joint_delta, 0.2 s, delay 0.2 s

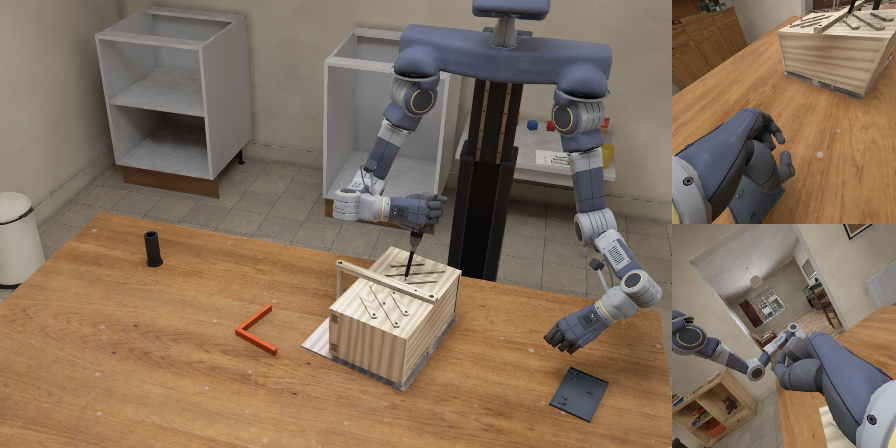R joints 53 25 -51 92 111 -98 -1, 343 -72 338, -70 68 -22, 64 73 23, 0, tips 35 64 103, 20 38 67, 5 37 67, -9 33 63, -22 31 61. L joints 46 28 -30 68 58 -93 -52, 459 242 87, -30 -30 -91, -71 70 0, 4, tips 18 -33 106, 18 -60 108, 7 -44 74, -10 -40 66, -21 -39 59. Torso joints 652. Base. Camera 1864 80 1230, -81 -23 -53, -28 96 2

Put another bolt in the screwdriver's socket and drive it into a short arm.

R483518512465529508524500t499500500i501507492m499507493r499510491l499510486 L500500500500500500500499t500500501i500500500m500500500r500500499l500500500 B500500500
